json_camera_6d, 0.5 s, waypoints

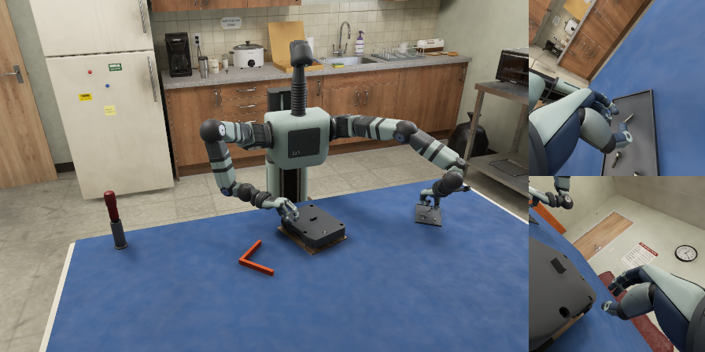R 100 154 1378, 59 80 -4, 57 -45 -68, 18, tips 13 24 105, 20 55 105, 5 54 106, -8 34 56. L 669 132 1574, 3 89 45, 34 41 -85, 9, tips 15 -24 90, 15 -54 91, 6 -37 62, -8 -34 55. Base. Camera 1615, -3 -90 -44
{"right": {"position": [0.100, 0.154, 1.378], "rotation": [0.566, -0.383, 0.730, 0.572, -0.455, -0.682], "gripper": 0.018, "thumb": [0.013, 0.024, 0.105], "index": [0.020, 0.055, 0.105], "middle": [0.005, 0.054, 0.106], "ring": [-0.008, 0.034, 0.056]}, "left": {"position": [0.669, 0.132, 1.574], "rotation": [0.940, -0.176, 0.294, 0.341, 0.412, -0.845], "gripper": 0.009, "thumb": [0.015, -0.024, 0.090], "index": [0.015, -0.054, 0.091], "middle": [0.006, -0.037, 0.062], "ring": [-0.008, -0.034, 0.055]}, "base": [0.000, 0.000, 0.000]}

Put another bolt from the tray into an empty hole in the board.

{"right": {"position": [0.100, 0.154, 1.378], "rotation": [0.566, -0.383, 0.730, 0.572, -0.455, -0.682], "gripper": 0.018, "thumb": [0.013, 0.023, 0.105], "index": [0.021, 0.055, 0.105], "middle": [0.005, 0.055, 0.106], "ring": [-0.009, 0.034, 0.056]}, "left": {"position": [0.666, 0.154, 1.585], "rotation": [0.948, -0.165, 0.272, 0.317, 0.419, -0.851], "gripper": 0.009, "thumb": [0.015, -0.024, 0.090], "index": [0.014, -0.054, 0.091], "middle": [0.006, -0.037, 0.062], "ring": [-0.008, -0.034, 0.056]}, "base": [0.000, 0.000, 0.000]}
